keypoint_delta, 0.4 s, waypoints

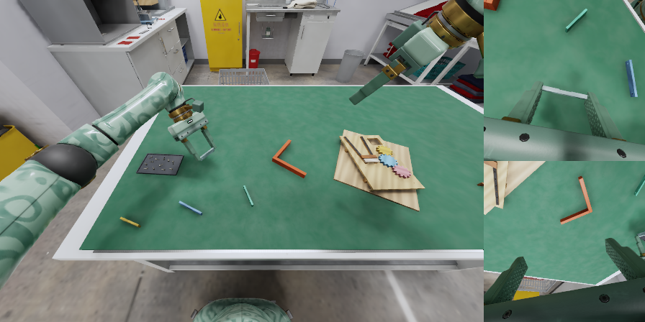R 292 175 365, -27 91 33, -77 0 -64, 110. L -122 390 373, 44 82 -36, -64 0 -77, 59. Base. Head 0 50. Camera 478, 0 76 65, 100 0 0

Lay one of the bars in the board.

R500501499499500500500500500 L501501500505501510492501495 B500480500
